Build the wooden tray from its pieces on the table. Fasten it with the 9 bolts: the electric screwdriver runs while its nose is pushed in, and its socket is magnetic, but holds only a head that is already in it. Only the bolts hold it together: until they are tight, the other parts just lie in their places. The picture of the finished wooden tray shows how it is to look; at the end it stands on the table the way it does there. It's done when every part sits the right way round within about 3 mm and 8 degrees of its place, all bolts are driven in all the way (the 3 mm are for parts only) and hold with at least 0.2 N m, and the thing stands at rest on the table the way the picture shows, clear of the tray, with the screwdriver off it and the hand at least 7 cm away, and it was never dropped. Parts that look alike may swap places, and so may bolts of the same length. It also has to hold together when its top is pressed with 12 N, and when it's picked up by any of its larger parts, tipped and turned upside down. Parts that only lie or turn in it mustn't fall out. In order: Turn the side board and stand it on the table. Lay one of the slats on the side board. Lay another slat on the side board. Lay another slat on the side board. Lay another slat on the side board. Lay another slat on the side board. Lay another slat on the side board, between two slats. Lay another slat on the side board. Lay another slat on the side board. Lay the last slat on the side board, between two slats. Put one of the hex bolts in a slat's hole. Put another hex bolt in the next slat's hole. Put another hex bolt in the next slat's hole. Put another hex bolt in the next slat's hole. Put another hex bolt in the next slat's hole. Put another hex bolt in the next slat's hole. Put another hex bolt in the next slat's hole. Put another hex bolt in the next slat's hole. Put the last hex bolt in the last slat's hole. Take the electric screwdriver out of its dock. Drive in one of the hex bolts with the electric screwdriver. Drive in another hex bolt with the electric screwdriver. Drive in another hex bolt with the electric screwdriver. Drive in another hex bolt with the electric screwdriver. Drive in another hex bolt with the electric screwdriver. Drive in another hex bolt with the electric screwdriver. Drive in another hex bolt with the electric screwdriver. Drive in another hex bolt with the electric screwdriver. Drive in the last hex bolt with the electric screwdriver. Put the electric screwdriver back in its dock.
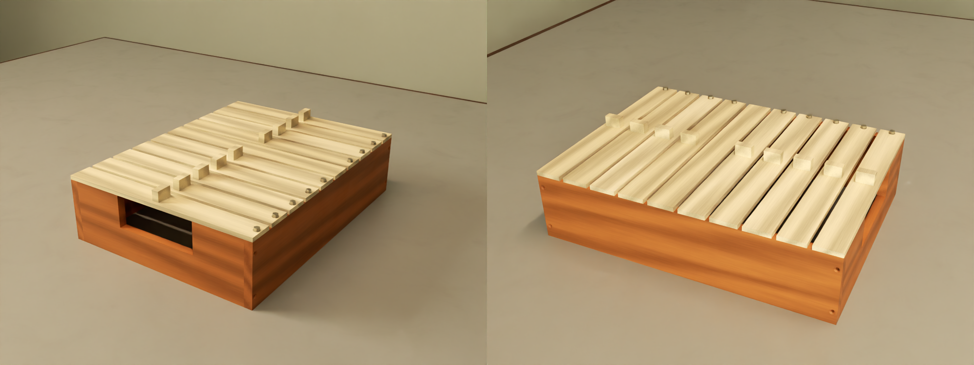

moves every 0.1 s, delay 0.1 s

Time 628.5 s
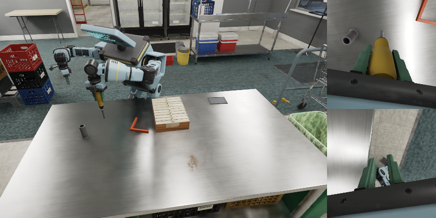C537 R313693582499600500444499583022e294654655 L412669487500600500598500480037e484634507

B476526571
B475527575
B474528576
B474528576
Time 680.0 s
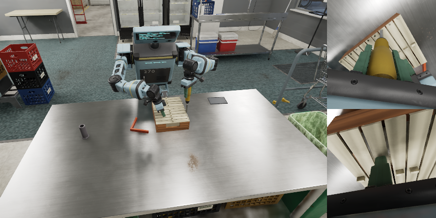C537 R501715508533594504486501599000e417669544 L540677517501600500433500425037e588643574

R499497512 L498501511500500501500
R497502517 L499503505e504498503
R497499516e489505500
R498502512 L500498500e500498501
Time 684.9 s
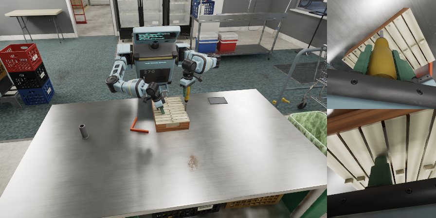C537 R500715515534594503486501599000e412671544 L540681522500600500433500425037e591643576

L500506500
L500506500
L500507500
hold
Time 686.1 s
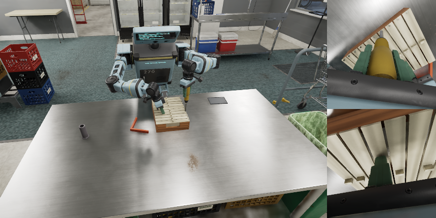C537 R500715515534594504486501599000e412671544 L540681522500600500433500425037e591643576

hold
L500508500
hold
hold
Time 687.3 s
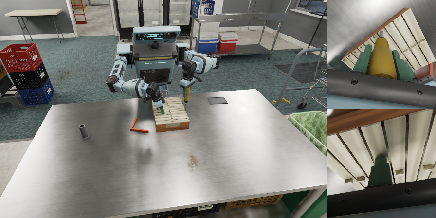C537 R500715515534594504486501599000e412671544 L540682522500600500433500425037e591643576

hold
hold
hold
L500508499
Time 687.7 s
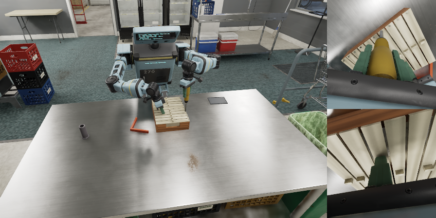C537 R500715515534594504486501599000e412671544 L540682522500600499433499425037e592643576

hold
hold
hold
L500508500
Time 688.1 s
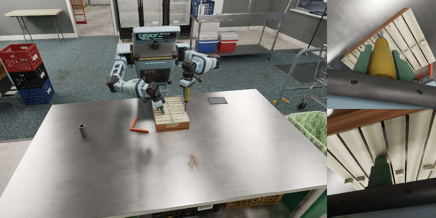C537 R500715515534594504486501599000e412671544 L540682522500600500433500425037e592643576

hold
hold
hold
hold
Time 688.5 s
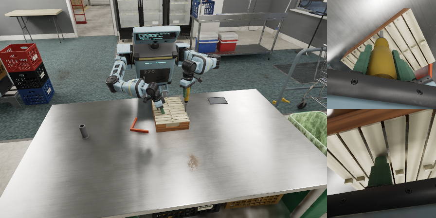C537 R500715515534594504486501599000e412671544 L540682522500600499434499425037e592643576

hold
L500509499
hold
hold
hold
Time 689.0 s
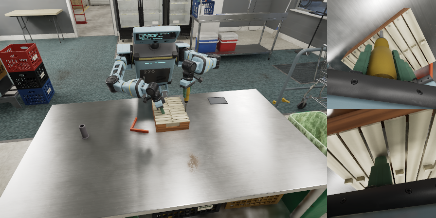C537 R500715515534594504486501599000e412671544 L540682522500600499433500425037e592643576

hold
hold
Le494546491
hold
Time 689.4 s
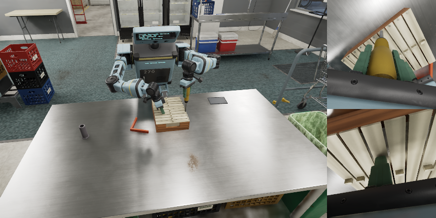C537 R500715515534594504486501599000e412671544 L540682522500600499433500426037e590649575

hold
hold
hold
hold
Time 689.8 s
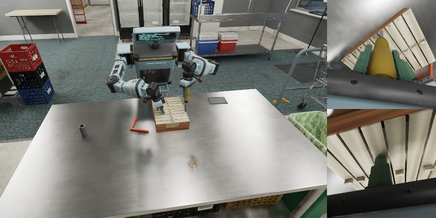C537 R500715515534594504486501599000e412672544 L540682522500600499433499425037e590654574

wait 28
L500508500
L500505500
L500501500e501495501
L500493501e502486502
L500486503e502481503
R500500499 L499487512e506482506
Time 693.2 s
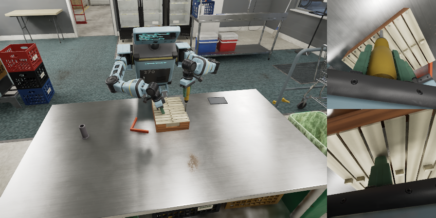C537 R500715515534594504486501599000e411672544 L540680522500600499433499425036e591649575

R500496500 L497492520e510484510
R499496508 L498500518e509491509
R498498514e492501501 L498500510
R497503518 L499504504e503497502
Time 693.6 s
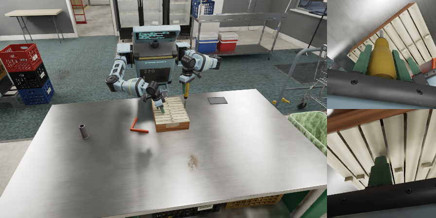C537 R500713517534594504485501599000e410670545 L539677529500600499433499425037e594645578

R497502517
R499500510 L500495500
R499508504
hold
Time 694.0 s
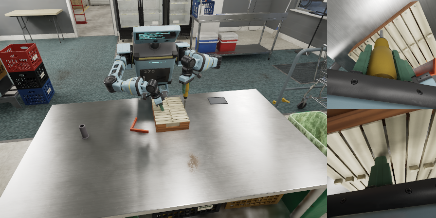C537 R499715523534594504486501599000e408672545 L539678529500600500433500426037e595644578

R500504500
hold
hold
hold
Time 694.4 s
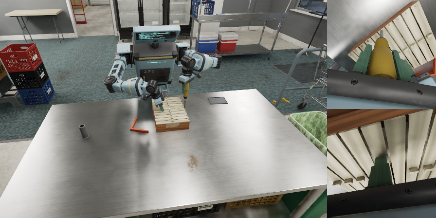C537 R499715523534594504486501599000e408672545 L539678529500600500433500425037e595644578

hold
hold
hold
hold
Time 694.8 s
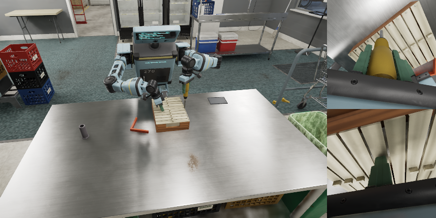C537 R499715523534594504486501599000e408672545 L539678529500600500433500425037e595644578

hold
hold
hold
hold
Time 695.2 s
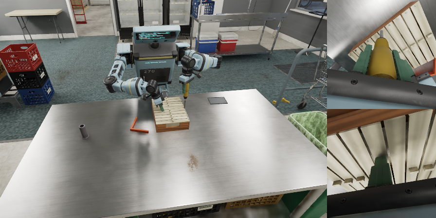C537 R499715523534594504486501599000e408672545 L539678529500600500433500425037e595644578

hold
hold
hold
hold
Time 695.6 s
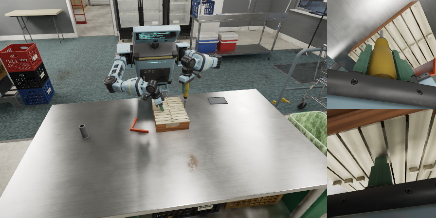C537 R499715523534594504486501599000e408672545 L539678529500600500433500425037e595644578

hold
hold
hold
hold
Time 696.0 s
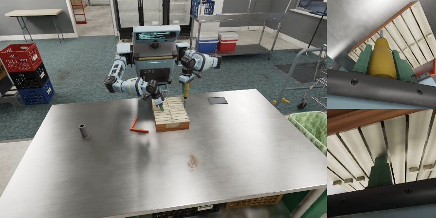C537 R499715523534594504486501599000e408672545 L539678529500600500433500425037e595644578

hold
hold
hold
hold
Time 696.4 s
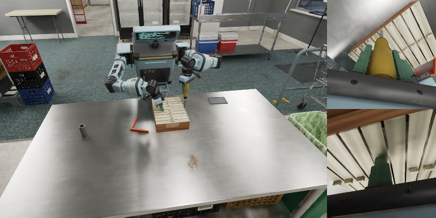C537 R499715523534594504486501599000e408672545 L539678529500600500433500425037e595644578

hold
hold
hold
hold
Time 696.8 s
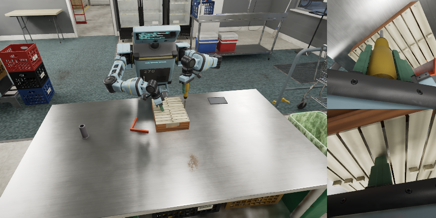C537 R499715523534594504486501599000e408672545 L539678529500600500433500425037e595644578

hold
hold
hold
hold
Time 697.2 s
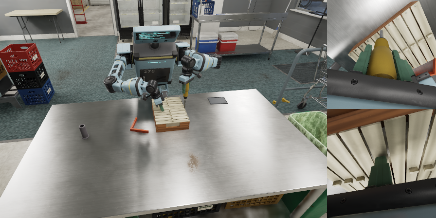C537 R499715523534594504486501599000e408672545 L539678529500600500433500425037e595644578

hold
L500500500
L500503500
L500505499
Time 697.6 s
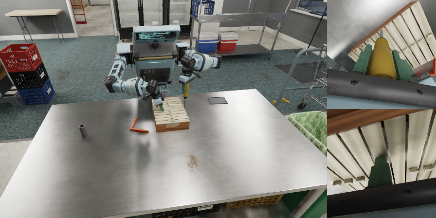C537 R499715523534594504486501599000e408672545 L539679529500600500433500425037e595644578

L500506499
L500507500
L500507500
L500506499
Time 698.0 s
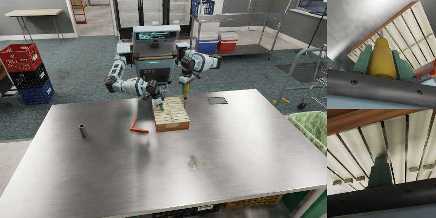C537 R499715523534594504486501599000e408672545 L539680529500600500433500425037e595645578

L500506499
L501506500
L501507500
hold
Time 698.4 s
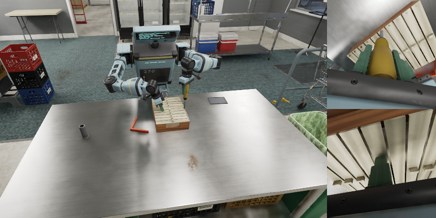C537 R499715523534594504486501599000e408672545 L539681529500600500433499425037e595645578

L500507499
hold
L501508499
hold
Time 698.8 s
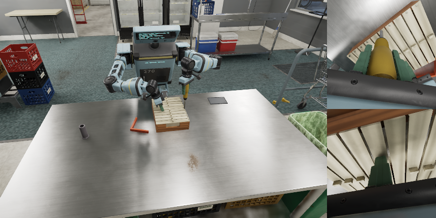C537 R499715523534594503486502599000e408672545 L539681529500600500433500425037e595645578

hold
hold
hold
hold
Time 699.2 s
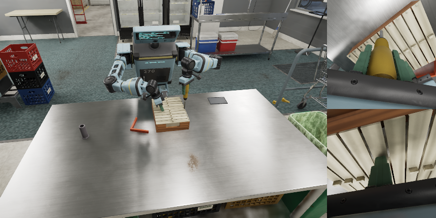C537 R499715523534594503486502599000e408672545 L539681529500600500433500425037e595646578

hold
hold
hold
L500508500
